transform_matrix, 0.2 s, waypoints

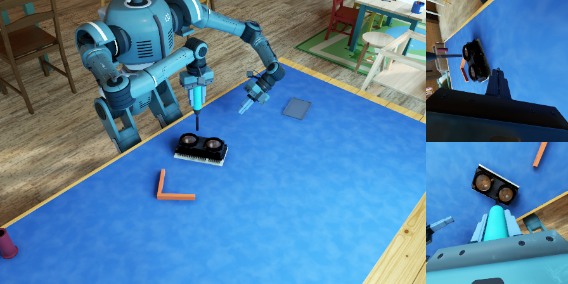R 379 -40 228, 1 0 -100, -36 -93 0, 34. L 421 169 98, -24 -69 -68, 24 63 -74, 2. Base. Camera 1231 -883 1056, -51 56 -65, 73 68 2
right matrix: 0.932 -0.362 0.009 0.379 -0.362 -0.932 -0.004 -0.040 0.010 0.000 -1.000 0.228; gripper: 0.034
left matrix: -0.940 0.241 -0.242 0.421 0.341 0.634 -0.694 0.169 -0.015 -0.735 -0.678 0.098; gripper: 0.002
base: 0.000 0.000 0.000

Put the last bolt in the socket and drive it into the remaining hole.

right matrix: 0.932 -0.362 0.010 0.378 -0.362 -0.932 -0.004 -0.040 0.011 0.000 -1.000 0.229; gripper: 0.000
left matrix: -0.966 -0.014 -0.257 0.414 0.188 0.646 -0.740 0.148 0.177 -0.763 -0.621 0.100; gripper: 0.003
